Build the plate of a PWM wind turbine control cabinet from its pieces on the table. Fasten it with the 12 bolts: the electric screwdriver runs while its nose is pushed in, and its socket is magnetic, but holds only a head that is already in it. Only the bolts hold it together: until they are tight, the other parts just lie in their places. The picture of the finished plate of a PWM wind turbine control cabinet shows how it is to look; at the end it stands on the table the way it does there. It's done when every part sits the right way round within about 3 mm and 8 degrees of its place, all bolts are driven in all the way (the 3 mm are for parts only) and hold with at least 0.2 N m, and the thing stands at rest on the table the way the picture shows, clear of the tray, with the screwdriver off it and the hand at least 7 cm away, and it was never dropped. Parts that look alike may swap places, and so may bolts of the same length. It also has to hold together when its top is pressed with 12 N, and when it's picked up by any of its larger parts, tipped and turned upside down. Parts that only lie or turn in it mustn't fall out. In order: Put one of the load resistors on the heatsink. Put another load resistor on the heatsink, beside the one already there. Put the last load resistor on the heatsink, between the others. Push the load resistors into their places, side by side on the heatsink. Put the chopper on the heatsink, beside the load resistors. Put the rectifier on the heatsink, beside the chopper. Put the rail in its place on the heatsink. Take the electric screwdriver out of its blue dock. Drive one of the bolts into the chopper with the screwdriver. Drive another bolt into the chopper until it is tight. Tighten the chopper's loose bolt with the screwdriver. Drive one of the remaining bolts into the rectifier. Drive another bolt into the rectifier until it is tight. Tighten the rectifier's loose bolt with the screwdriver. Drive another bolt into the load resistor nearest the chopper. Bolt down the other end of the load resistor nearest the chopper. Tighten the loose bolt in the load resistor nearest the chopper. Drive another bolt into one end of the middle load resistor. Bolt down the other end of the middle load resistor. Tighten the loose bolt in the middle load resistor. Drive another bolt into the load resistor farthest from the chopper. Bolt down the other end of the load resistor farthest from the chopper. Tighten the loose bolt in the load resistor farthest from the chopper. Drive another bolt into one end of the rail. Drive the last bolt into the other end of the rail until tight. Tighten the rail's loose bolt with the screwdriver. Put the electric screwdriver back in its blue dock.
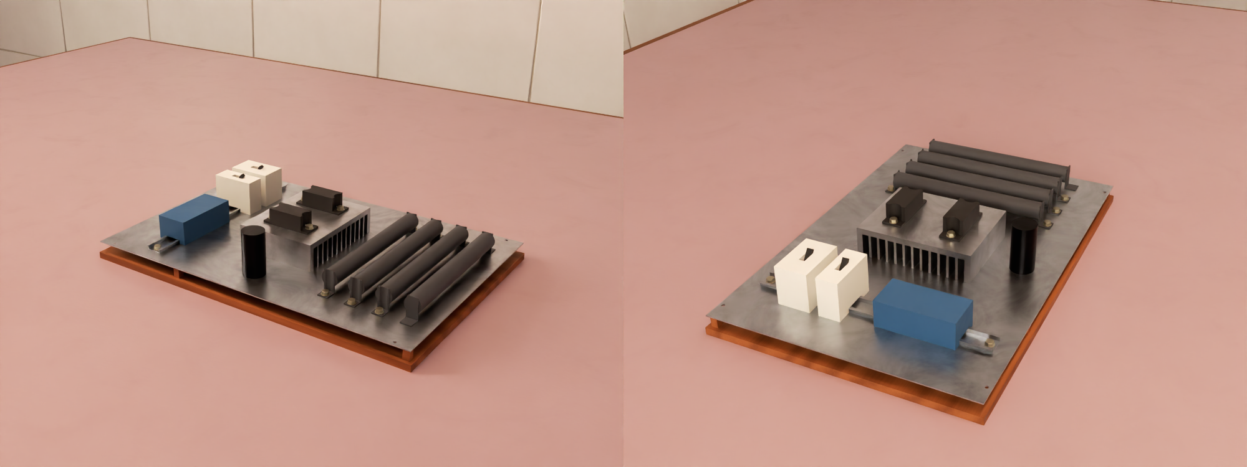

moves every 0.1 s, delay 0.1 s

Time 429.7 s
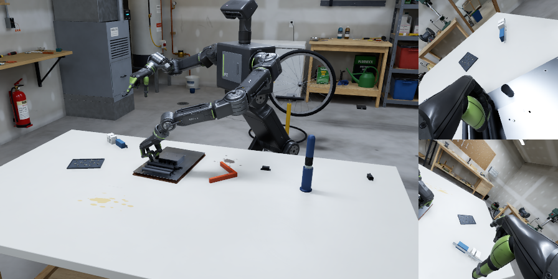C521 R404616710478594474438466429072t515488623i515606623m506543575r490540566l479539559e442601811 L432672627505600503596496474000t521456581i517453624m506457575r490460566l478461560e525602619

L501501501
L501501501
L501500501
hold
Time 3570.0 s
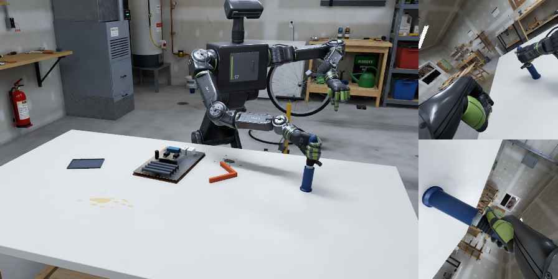C521 R590642563489527404599507490000t564599575i522544579m506542580r488542576l471547575e507624648 L636615642505594467485534593000t521456580i517453624m506456574r490460566l478462560e663565749

R500501500t501496505i501517504m499519508r499517509l499503497
R499501501t500496506i501525509m499525511r498524515l499506503
R497501502t501495507i501525508m501518511r499517512l499505503
R495500503t500495507i502532509m501519517r499518515l497515510
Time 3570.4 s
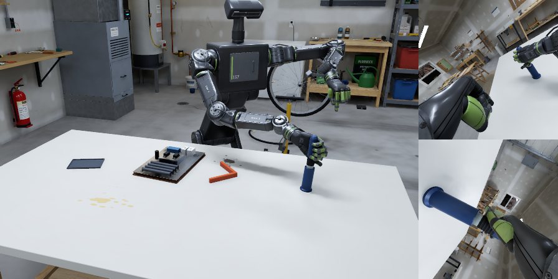C521 R590642563489527404599507490000t565598576i522560591m505566592r487562589l470553578e507624648 L637615642505594467485534593000t521456580i517453624m506456574r490460566l478462560e663565749

R492499502t498497506i501515511m500510512r500509509l498515509
R491499502t498498504i500503507m499504506r500503505l499513507
R492499502t499499502i499495505m499501503r500501503l500504503
R493499501i499496503r500500502l501499502
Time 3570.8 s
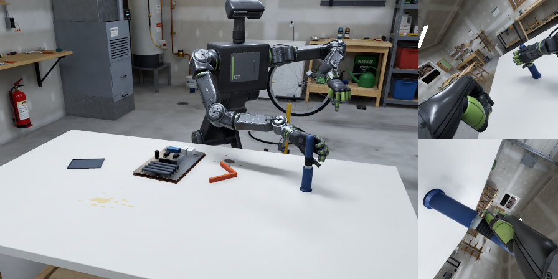C521 R589642564489527404599505490000t564594583i524585602m505583609r487578604l468570589e505626649 L637615642505594467485534593000t521456580i517453624m506456574r490460566l478462560e663565750

Rt501499501
R495499499t501499500i500499500
Rt502499500
Rt502499499
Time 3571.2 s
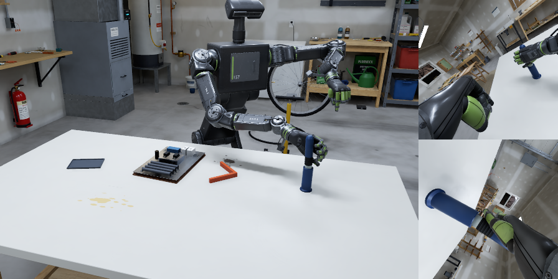C521 R588642565488526404599505489000t562595582i523581605m504584611r487578606l469569591e504626650 L637615642505594467485534593000t521456580i517453624m506456574r490460566l478462560e663565750

Rt503499499
hold
Rt503498500
Rt501500500
Ri500505502m500503502r500501500
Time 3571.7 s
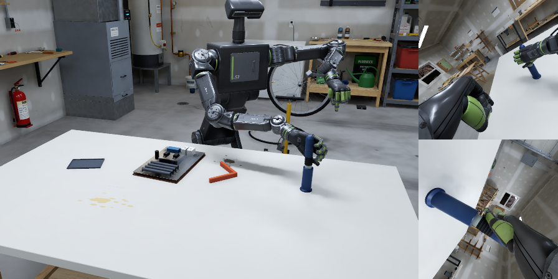C521 R588642565488527404599505489000t563596579i523580605m504584611r487578606l469569591e504626649 L637615641505594467485534593000t521456580i517453624m506456574r490460566l478462560e663565749

Rt500501499i501526509m500518508r500507504l499502502
Rt498503498i503548502m500543507r499530509l498515508
Rt496504497i503550491m500552497r497549503l495535506
Rt492506497i503533485m500541488r497549491l494541498
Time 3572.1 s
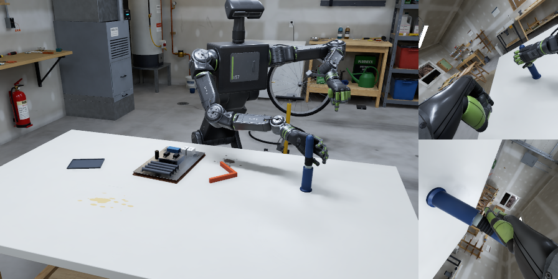C521 R587642564488526404599505489005t563599577i525620612m504617621r486599615l467579597e504626649 L637615641505594467485534593000t521456580i517453624m506456574r490460566l478462560e663565749

Rt494504498i501514489m500522487r498532485l495533490
Rt496503498i500505495m500510491r499516488l497517490
Rt497502498m500507493r499507493l499508493
Rt498501500l500501498
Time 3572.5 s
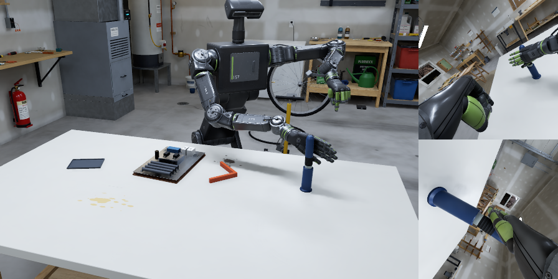C521 R587642564488526404599506489028t556604574i527643597m504650605r483643600l461620589e504626649 L637615641505594467485534593000t521456580i517453624m506456574r490460566l478462560e663565750

Ri500501498l499502497
Rt500500501l499502497
Rt501500500i500500499
Rt499500500i500499501l500501499
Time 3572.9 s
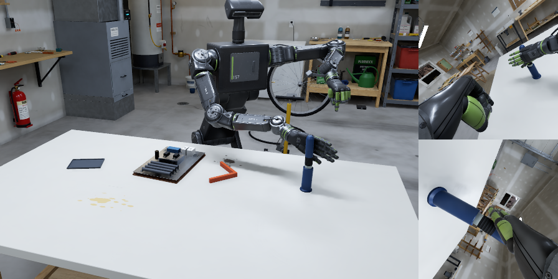C521 R587642564488526404599506489030t556604574i526644596m504653602r482645597l460622586e504626649 L637615641505594467485534593000t521456580i517453624m506456574r490460566l478462560e663565750

hold
Rt500499500
Rt501500500
hold
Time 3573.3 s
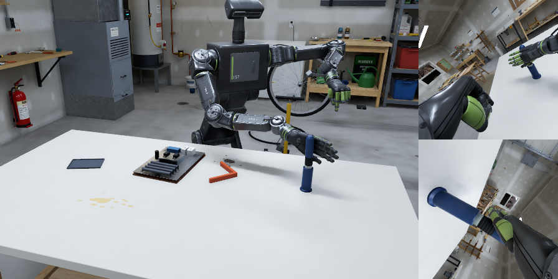C521 R587642564488526404599506489029t555604574i526643597m504653602r482645597l460623585e504626649 L637615641505594467485534593000t521456580i517453624m506456574r490460566l478462560e663565750

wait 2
Rt501500500
hold
Rt499500500
R500499502t497501500
R503499506t496501500
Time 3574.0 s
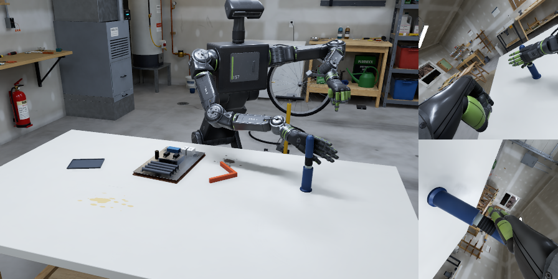C521 R587642564488526404599506489030t557603574i526643597m504653602r482645597l460623585e504626649 L637615641505594467485534593000t521456580i517453624m506456574r490460566l478462560e663565750

R505498510t499500500
R507498513e503500502
R508497517501500499500
R508493522503501497500t501500500
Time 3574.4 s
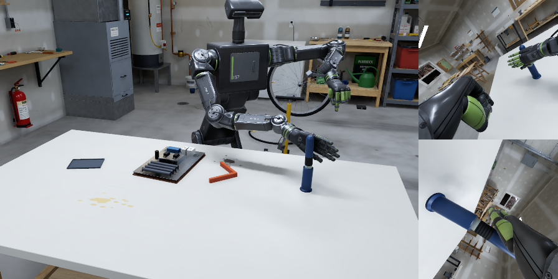C521 R590642568488526404599506489029t554604574i526643597m504653602r482645597l460623585e505627650 L637615642505594467485534593000t521456580i517453624m506456574r490460566l478462560e663565750

R505489525506503495500
R497484523509505491500
R488481518511505489500
R480480511512506488500
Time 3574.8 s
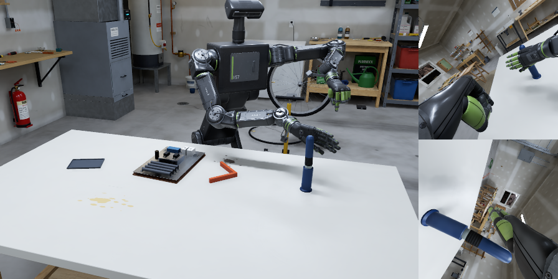C521 R592639578487536407599499486029t556604574i526643597m504653602r482645597l460623585e505629653 L637615642505594467485534593000t521456580i517453624m506456574r490460566l478462560e663565750

R474480507512506489500
R471480505512506489500e482500495
R469480506512506488500e478496490
R466479507512507488500
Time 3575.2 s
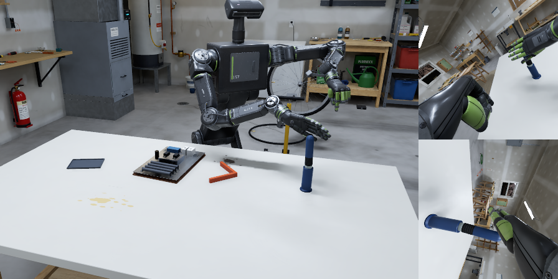C521 R582631582488554417596485476029t555604574i526643597m504653602r482645597l460623585e498631652 L637615641505594467485534593000t521456580i517453624m506456574r490460566l478462560e663565749

R462479507512507489500
R459479508512506489500
R456480508512506489500
R456483509512506489500
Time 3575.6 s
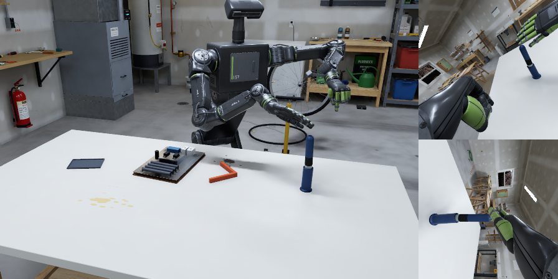C521 R567623586492570429590474464029t555604574i526643597m504653602r482645597l460623585e488631651 L637615642505594467485534593000t521456580i517453624m506456574r490460566l478462560e663565750

R458485508512507488500
R461488507512507488500
R464491506513506489500
R467493505513506489500
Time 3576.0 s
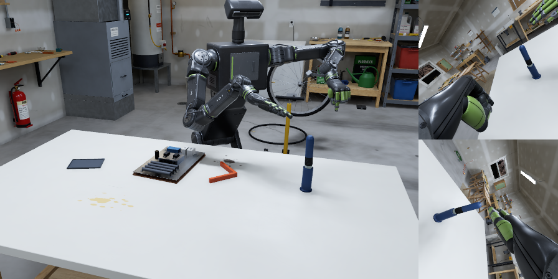C521 R549618590499582443581467451029t555604574i526643597m504653602r482645597l460623585e478633653 L637615641505594467485534593000t521456580i517453624m506456574r490460566l478462560e663565750

R469495504512506489500
R471496504512506489500
R473498504512506489500
R476499504511506490500
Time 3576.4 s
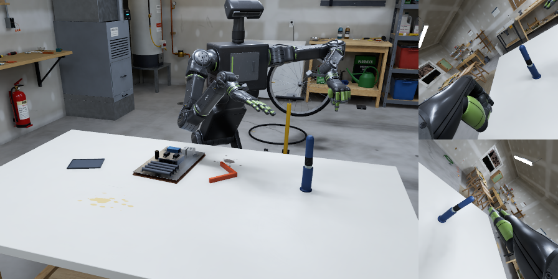C521 R536616592510591459570465438029t555604574i526643597m504653602r482645597l460623585e472634655 L637615641505594467485534593000t521456580i517453624m506456574r490460566l478462560e663565750

R479499503509505491500
R483499503507504493500
R488500502505503495500
R494500501503501498500
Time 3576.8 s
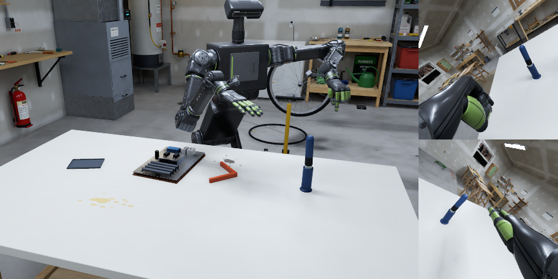C521 R528616594520594471560465428029t555604574i526643597m504653602r482645597l460623585e468636658 L637615641505594467485534593000t521456580i517453624m506456574r490460566l478462560e663565750

hold
R500499500500500500500
hold
R499499501
